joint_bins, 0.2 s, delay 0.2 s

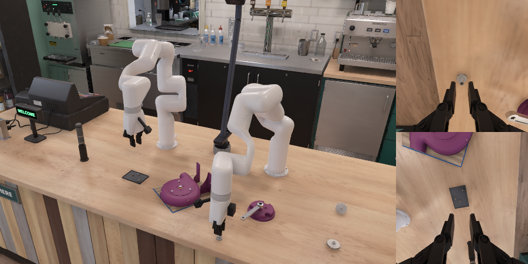R joints 28 -14 -17 130 -4 63 -62, 454 -263 234, 0 0 -100, 96 -26 0, 28. L joints 29 37 -24 97 19 50 -93, 646 244 61, 0 0 -100, -100 -1 0, 22. Camera 1584 590 962, -81 -38 -44, -43 90 0

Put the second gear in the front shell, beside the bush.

128 128 128 128 128 128 128 80 127 129 129 128 128 126 128 63
